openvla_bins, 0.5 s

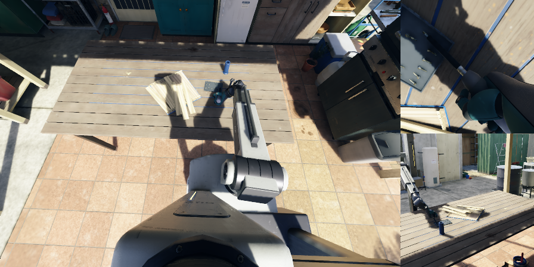R 81 -270 1009, -96 -8 26, 19 50 85, 0, tips 36 65 102, 19 32 74, 5 28 74, -8 26 69, -20 27 70. Base. Camera 884, 0 -36 -93

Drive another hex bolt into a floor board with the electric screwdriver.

129 129 131 128 128 128 0 128 128 128 128 128 128 128 128 128 128 128 128 128 128 128 128 128 128
